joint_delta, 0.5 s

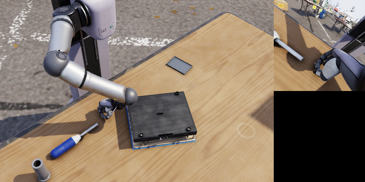R joints 100 43 51 98 -71 -93 -128, 377 -233 771, 4 -33 -94, -100 -3 -4, 0, tips 15 33 90, 16 43 92, 6 37 56, -9 35 49. Torso joints 699. Base. Camera 996 -599 1788, -48 43 -77, 66 75 1

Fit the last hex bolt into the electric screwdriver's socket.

R490499497505495518501501t500503499i501498498m500500500r500500500 B500500500
